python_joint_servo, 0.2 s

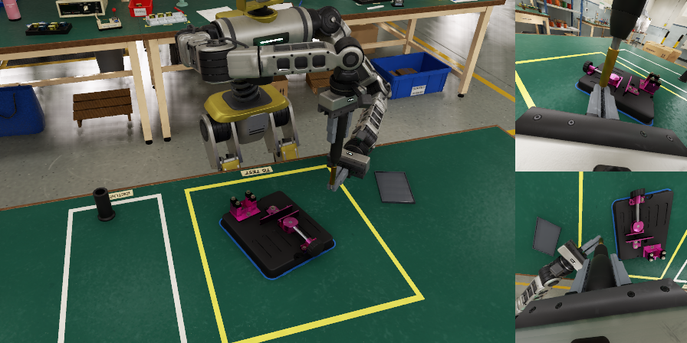R joints 103 10 -91 74 -79 95 54, 485 -10 259, 0 -1 -100, 17 -99 1, 34. L joints 27 34 -52 100 84 -17 137, 482 -3 94, 49 -84 -22, -86 -51 0, 4. Torso joints 380. Base. Camera 1231 -603 841, -72 36 -60, 45 89 0
right.servo_j([1.791, 0.183, -1.582, 1.287, -1.374, 1.663, 0.938])
right.gripper.move(0.034)
left.servo_j([0.467, 0.599, -0.911, 1.747, 1.457, -0.303, 2.391])
left.gripper.move(0.004)
torso.move(0.380)
base.move(0.000, 0.000, 0.000)

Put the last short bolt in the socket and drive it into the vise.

right.servo_j([1.790, 0.184, -1.582, 1.289, -1.374, 1.661, 0.939])
right.gripper.move(0.024)
left.servo_j([0.467, 0.598, -0.912, 1.748, 1.449, -0.302, 2.398])
left.gripper.move(0.019)
